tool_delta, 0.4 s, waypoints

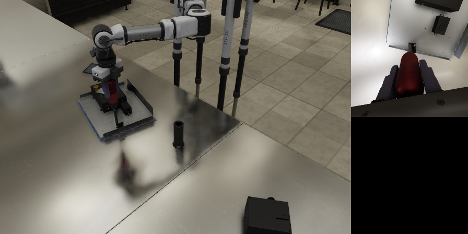R -244 657 931, 0 100 -1, 55 1 84, 36. Base. Camera 856, 0 64 77, 100 0 0

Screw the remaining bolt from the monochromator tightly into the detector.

R502501498500499500465
